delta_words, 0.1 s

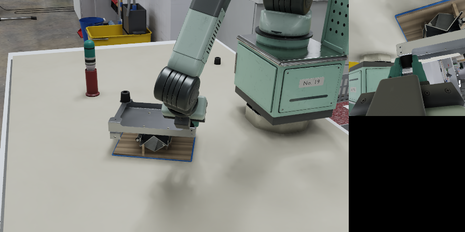R 46 475 928, 16 68 72, -98 0 21, 25. Camera 591, 1 45 89, 100 -2 0

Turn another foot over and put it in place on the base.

R down 1 tipaway 0 open 15
